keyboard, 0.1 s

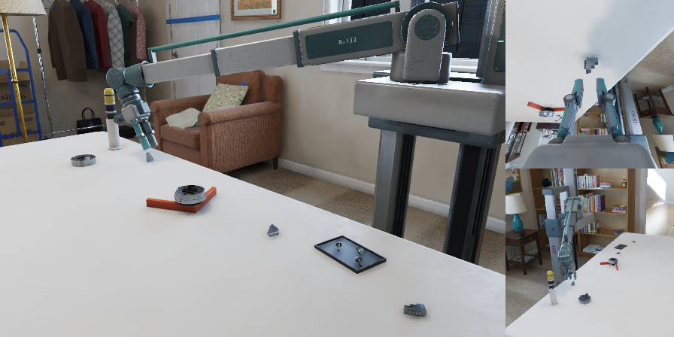R -338 342 1309, 38 90 -23, 47 2 88, 22. Base. Camera 405, 0 31 95, 100 0 0

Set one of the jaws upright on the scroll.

> w1 k1 e4
